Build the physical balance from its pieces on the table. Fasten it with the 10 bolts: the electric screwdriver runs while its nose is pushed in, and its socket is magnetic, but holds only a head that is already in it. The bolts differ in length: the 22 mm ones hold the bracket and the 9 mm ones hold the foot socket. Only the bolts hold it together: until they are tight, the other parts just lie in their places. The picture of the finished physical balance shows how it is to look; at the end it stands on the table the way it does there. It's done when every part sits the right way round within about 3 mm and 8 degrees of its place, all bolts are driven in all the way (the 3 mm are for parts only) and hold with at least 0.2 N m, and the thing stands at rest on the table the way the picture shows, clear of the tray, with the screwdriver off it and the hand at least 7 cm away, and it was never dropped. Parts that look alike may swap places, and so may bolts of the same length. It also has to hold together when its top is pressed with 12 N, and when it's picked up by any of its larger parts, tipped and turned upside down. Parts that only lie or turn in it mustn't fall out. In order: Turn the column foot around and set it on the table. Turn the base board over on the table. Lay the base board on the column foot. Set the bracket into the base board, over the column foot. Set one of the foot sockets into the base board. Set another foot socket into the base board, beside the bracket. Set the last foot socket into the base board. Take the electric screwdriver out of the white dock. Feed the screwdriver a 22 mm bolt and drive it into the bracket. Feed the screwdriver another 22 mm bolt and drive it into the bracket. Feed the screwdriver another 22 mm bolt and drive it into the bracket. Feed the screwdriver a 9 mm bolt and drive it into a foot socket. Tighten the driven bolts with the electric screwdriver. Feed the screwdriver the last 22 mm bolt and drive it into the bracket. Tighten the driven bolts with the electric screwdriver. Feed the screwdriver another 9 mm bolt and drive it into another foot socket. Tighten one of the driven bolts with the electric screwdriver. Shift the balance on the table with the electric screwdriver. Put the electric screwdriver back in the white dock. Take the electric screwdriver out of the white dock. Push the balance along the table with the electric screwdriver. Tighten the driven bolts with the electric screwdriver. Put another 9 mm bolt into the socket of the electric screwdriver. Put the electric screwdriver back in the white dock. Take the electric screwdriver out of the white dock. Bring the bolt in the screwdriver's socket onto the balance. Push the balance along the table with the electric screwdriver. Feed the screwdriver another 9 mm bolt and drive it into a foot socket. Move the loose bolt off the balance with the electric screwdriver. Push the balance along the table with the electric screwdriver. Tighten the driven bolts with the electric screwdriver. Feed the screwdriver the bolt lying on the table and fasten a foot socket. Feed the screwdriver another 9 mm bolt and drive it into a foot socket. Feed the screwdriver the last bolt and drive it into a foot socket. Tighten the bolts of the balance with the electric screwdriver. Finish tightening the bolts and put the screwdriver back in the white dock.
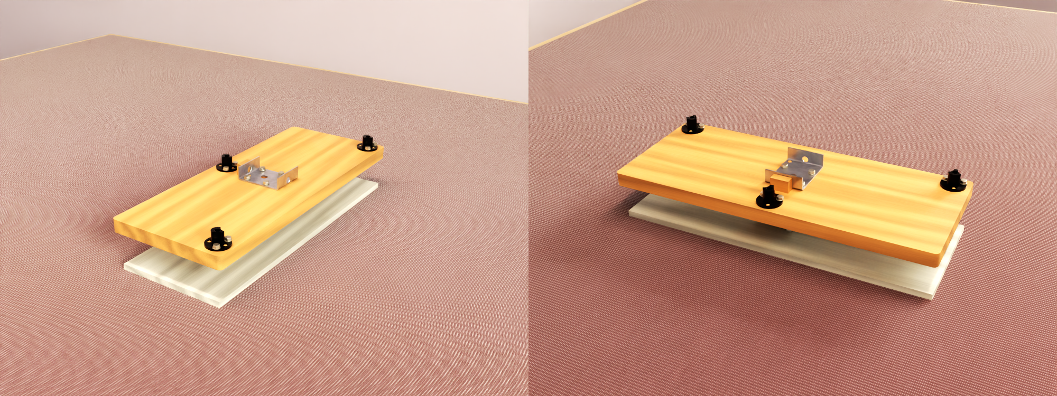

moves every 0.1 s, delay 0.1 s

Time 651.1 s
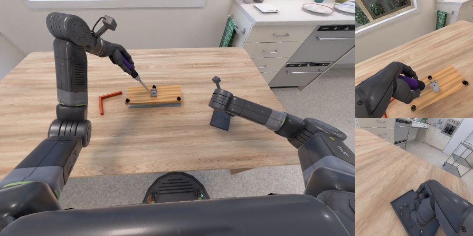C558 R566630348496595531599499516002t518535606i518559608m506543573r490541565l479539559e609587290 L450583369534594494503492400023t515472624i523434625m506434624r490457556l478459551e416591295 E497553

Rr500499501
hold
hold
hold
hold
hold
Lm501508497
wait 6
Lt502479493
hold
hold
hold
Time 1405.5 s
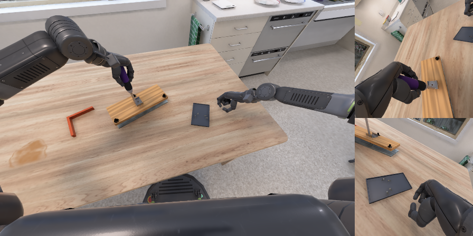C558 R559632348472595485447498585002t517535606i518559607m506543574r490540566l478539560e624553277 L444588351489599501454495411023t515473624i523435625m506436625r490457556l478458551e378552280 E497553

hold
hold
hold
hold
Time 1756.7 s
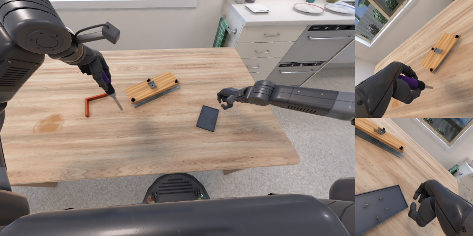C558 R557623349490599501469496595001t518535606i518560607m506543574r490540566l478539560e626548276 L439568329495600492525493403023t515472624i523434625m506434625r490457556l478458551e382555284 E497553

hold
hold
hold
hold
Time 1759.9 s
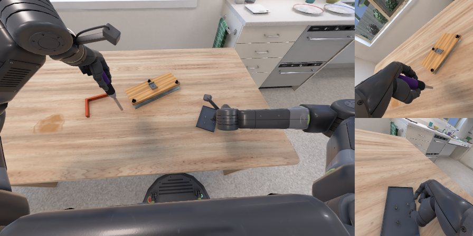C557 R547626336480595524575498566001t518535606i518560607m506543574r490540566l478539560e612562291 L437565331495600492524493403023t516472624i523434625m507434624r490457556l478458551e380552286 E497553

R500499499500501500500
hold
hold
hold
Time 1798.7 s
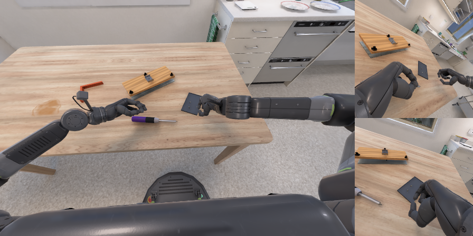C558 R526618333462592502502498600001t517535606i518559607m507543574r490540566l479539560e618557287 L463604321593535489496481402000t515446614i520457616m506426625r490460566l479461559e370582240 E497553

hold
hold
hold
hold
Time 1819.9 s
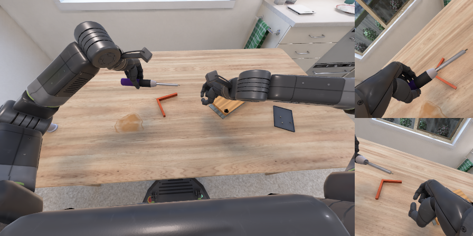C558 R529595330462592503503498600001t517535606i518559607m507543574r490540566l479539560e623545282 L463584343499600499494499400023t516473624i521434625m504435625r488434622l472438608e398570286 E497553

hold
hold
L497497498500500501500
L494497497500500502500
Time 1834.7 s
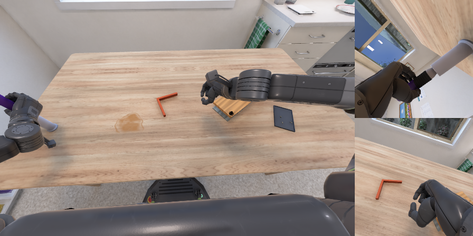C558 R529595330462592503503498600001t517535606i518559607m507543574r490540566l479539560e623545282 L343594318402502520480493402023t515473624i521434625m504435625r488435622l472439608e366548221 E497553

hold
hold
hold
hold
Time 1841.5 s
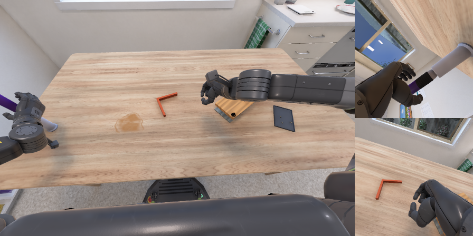C558 R529595330462592503503498600001t517535606i518559607m507543574r490540566l479539560e623545282 L346594318402502520480493402055t515488625i521418625m504418625r487418622l473415609e365549222 E497553

L515497497
L519496496
L523496496
L526496495
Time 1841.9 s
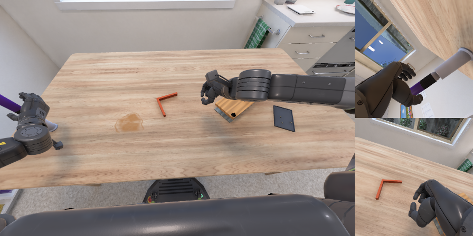C558 R529595330462592503503498600001t517535606i518559607m507543574r490540566l479539560e623545282 L352594316402502520480493402055t515488625i521418625m504418625r487418622l473415609e366549222 E497553

L527496495
L525496495
L519497496
L512497497
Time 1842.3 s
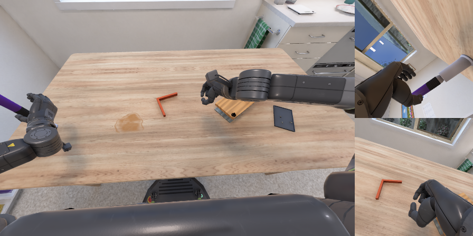C558 R529595330462592503503498600001t517535606i518559607m507543574r490540566l479539560e623545282 L363592314402502520480493402055t515488625i521418625m504418625r487418622l473415609e365551224 E497553

L506498499
hold
hold
hold
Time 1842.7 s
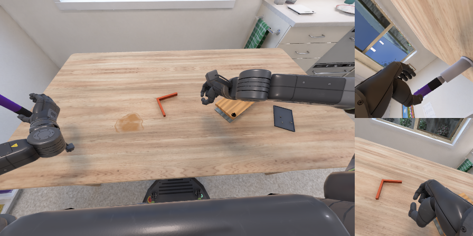C558 R529595330462592503503498600001t517535606i518559607m507543574r490540566l479539560e623545282 L364592314402502520480493402055t515488625i521418625m504418625r487418622l473415609e365552225 E497553

hold
hold
hold
hold
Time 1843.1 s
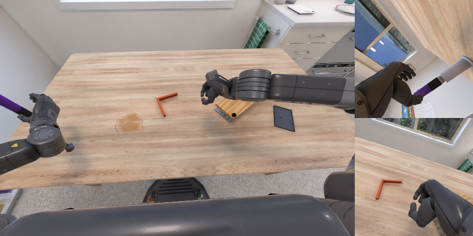C558 R529595330462592503503498600001t517535606i518559607m507543574r490540566l479539560e623545282 L364592314402502520480493402055t515488625i521418625m504418625r487418622l473415609e365552225 E497553

hold
hold
hold
hold
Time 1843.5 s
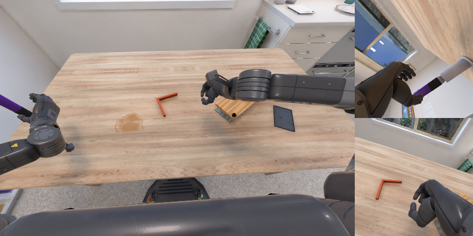C558 R529595330462592503503498600001t517535606i518559607m507543574r490540566l479539560e623545282 L364592314402502520480493402055t515488625i521418625m504418625r487418622l473415609e365552225 E497553

hold
hold
hold
hold
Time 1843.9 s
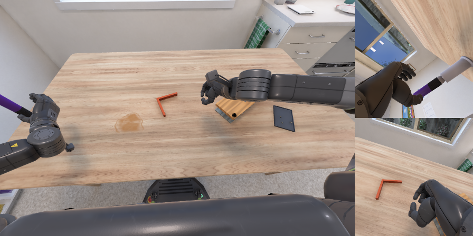C558 R529595330462592503503498600001t517535606i518559607m507543574r490540566l479539560e623545282 L364592314402502520480493402055t515488625i521418625m504418625r487418622l473415609e365552225 E497553

hold
hold
hold
hold
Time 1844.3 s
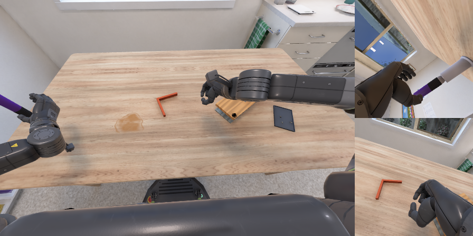C558 R529595330462592503503498600001t517535606i518559607m507543574r490540566l479539560e623545282 L364592314402502520480493402055t515488625i521418625m504418625r487418622l473415609e365552225 E497553

hold
hold
hold
hold
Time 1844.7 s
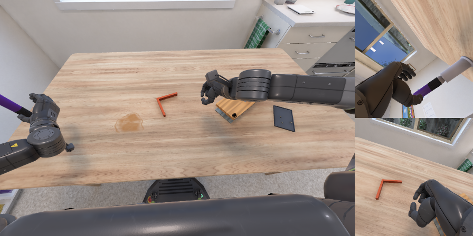C558 R529595330462592503503498600001t517535606i518559607m507543574r490540566l479539560e623545282 L364592314402502520480493402055t515488625i521418625m504418625r487418622l473415609e365552225 E497553

hold
hold
hold
hold
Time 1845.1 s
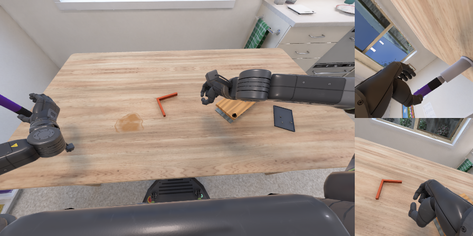C558 R529595330462592503503498600001t517535606i518559607m507543574r490540566l479539560e623545282 L364592314402502520480493402055t515488625i521418625m504418625r487418622l473415609e365552225 E497553

hold
hold
hold
hold
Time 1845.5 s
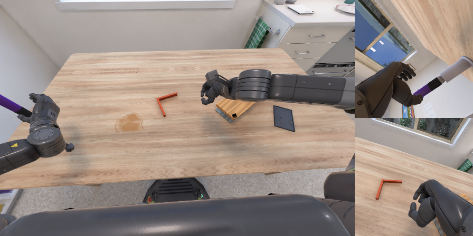C558 R529595330462592503503498600001t517535606i518559607m507543574r490540566l479539560e623545282 L364592314402502520480493402055t515488625i521418625m504418625r487418622l473415609e365552225 E497553

hold
hold
hold
Lt500501500i500499501
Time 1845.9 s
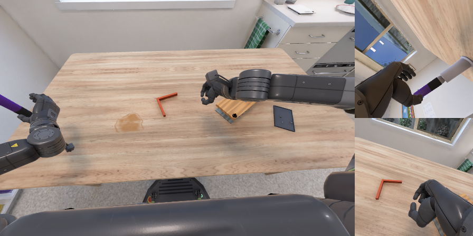C558 R529595330462592503503498600001t517535606i518559607m507543574r490540566l479539560e623545282 L364592314402502520480493402055t515488625i521418625m504418625r487418622l473415609e365552225 E497553

Lt500505500i501494501m500497500r500503499l500501500
Lt500513501i502489501m501490501r501522491l501513500
Lt500519499i502482499m502482500r502537473l505537488
Lt501518498i502483498m502480499r502534455l506544466
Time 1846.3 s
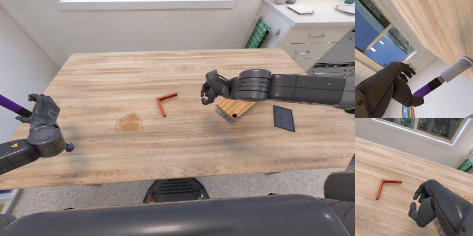C558 R529595330462592503503498600001t517535606i518559607m507543574r490540566l479539560e623545282 L364592314402502520480493402079t515501625i522406626m505408626r487442610l475434608e365552225 E497553

Lr503518457l504528454
Li501495499l501507466
Ll500500487
Ll501500498
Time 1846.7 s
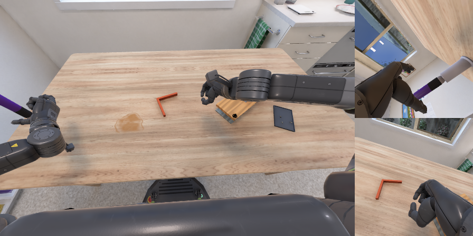C558 R529595330462592503503498600001t517535606i518559607m507543574r490540566l479539560e623545282 L364592314402502520480493402096t515512623i524394624m506394625r490460568l478461563e365552225 E497553

Lr500500499l501500498
Ll500499497
hold
hold
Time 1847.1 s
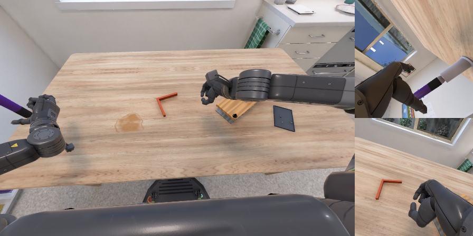C558 R529595330462592503503498600001t517535606i518559607m507543574r490540566l479539560e623545282 L364592314402502520480493402096t515512623i524394624m506394625r490460567l479461560e365552225 E497553

hold
hold
L501498500
L501495500
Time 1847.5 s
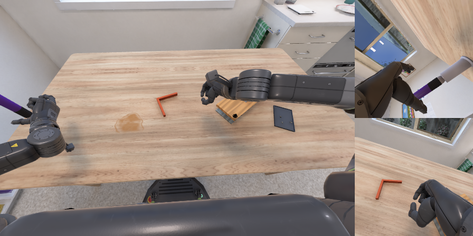C558 R529595330462592503503498600001t517535606i518559607m507543574r490540566l479539560e623545282 L364592314402502520480493402096t515512623i524394624m506394625r490460567l478461560e365552225 E497553

L502489500
L503482499
L504475499500499500500
L504468500501498499500
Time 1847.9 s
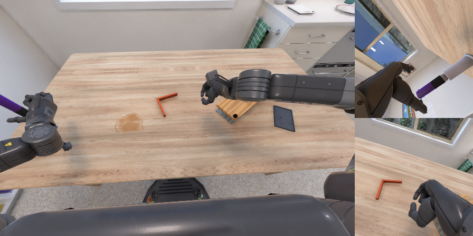C558 R529595330462592503503498600001t517535606i518559607m507543574r490540566l479539560e623545282 L365587314402502520480493402096t515512623i524394624m506394625r490460567l478461560e365550224 E497553

L503467501502497496500
L501469501504494492500
L498475501506490487500
L496479502508487483500
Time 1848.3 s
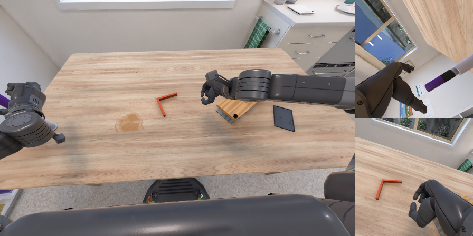C558 R529595330462592503503498600001t517535606i518559607m507543574r490540566l479539560e623545282 L365575314401509514486498401096t515512623i524394624m506394625r490460566l478461560e365548222 E497553

L495482504509484480500
L494483504510483478500
L492484504510482477500
L491484503510482476500
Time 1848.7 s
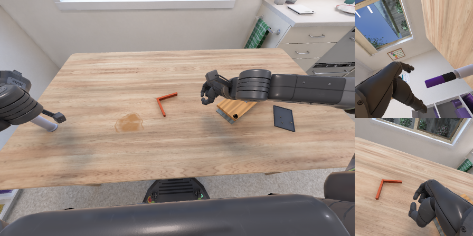C558 R529595330462592503503498600001t517535606i518559607m507543574r490540566l479539560e623545282 L362569314409540493513513402096t515512623i524394624m506394625r490460566l478461560e365550229 E497553

L491485503510483477500t500498500i500501500m500502500
L491487502510484479500t500494502i500503501m500504501r500500498l501500499
L490489502509485481500t500485504i500509503m500510501r500500497l501500497
L488492502508486482500t500498501i500503501m500502500r499500500l501500500
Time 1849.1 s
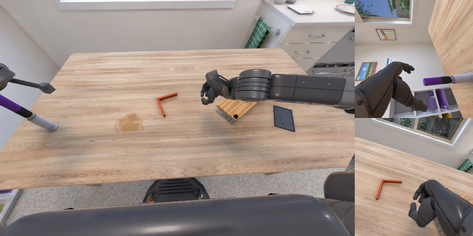C558 R529595330462592503503498600001t517535606i518559607m507543574r490540566l479539560e623545282 L359565315428567481540518410092t515505625i524398625m506399626r490460565l479461558e366550234 E497553

L487494503508487483500t500498500i500504500m501502500r500500501l500500501
L487496502507488485500t500502499m501501500
L487497502507489486500i500503499m500505500
L486498502506489486500i500504500
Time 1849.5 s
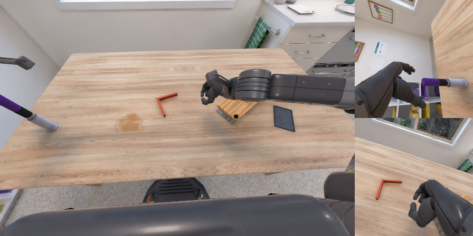C558 R529595330462592503503498600001t517535606i518559607m507543574r490540566l479539560e623545282 L355565316447582478557515419086t515504625i524402626m507402626r490460566l479461559e366550236 E497553

L487497502507489486500t500496499i500505500m500504500e500496502
L487498501507489486500t500492499i500505500m500505500
L487498501507489486500t500490500i500504500m500505500
L487499501506489486500t499496500i500504500m500505500
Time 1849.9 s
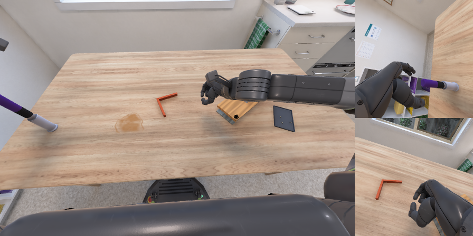C558 R529595330462592503503498600001t517535606i518559607m507543574r490540566l479539560e623545282 L350565317468592480571509430074t516497624i524408625m506408626r490460566l479461559e366549237 E497553

L487498502506489486500t499496500i500508500m500508500
L487498502506489486500t500497500i500504500m500505500
L488499501506490487500t500493500i500505500m500505500
L490501500506491489500t500496500i500505500m500505500
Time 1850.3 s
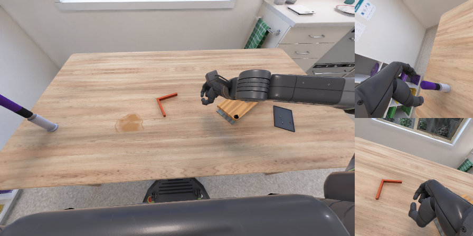C558 R529595330462592503503498600001t517535606i518559607m507543574r490540566l479539560e623545282 L344565318493599485583498444060t515491625i524415626m506416626r490460566l479461559e367549239 E497553

L492504500505493491500t500497500m500505500
L494506500503495494500t500497500i500505500m500505500
L497506500502496496500t500496500
L500505500
